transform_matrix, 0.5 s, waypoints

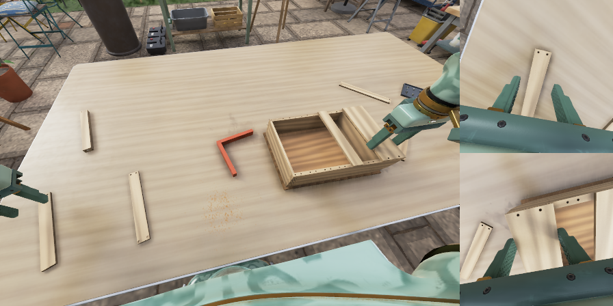R 379 -485 90, 1 0 -100, 4 100 0, 66. L 412 439 52, 0 0 -100, 36 -93 0, 51. Base. Head -12 57. Camera 200 -14 456, 53 -11 -84, -21 -98 0
right matrix: -0.999 0.037 0.005 0.379 0.037 0.999 0.002 -0.485 -0.005 0.002 -1.000 0.090; gripper: 0.066
left matrix: 0.931 0.364 0.000 0.412 0.364 -0.931 0.000 0.439 0.001 0.000 -1.000 0.052; gripper: 0.051
base: 0.000 0.000 0.000
head: -0.209 0.993

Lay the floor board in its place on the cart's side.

right matrix: -1.000 0.031 0.002 0.378 0.031 1.000 -0.002 -0.485 -0.002 -0.002 -1.000 0.088; gripper: 0.081
left matrix: 0.931 0.364 0.000 0.412 0.364 -0.931 -0.009 0.438 -0.003 0.008 -1.000 0.052
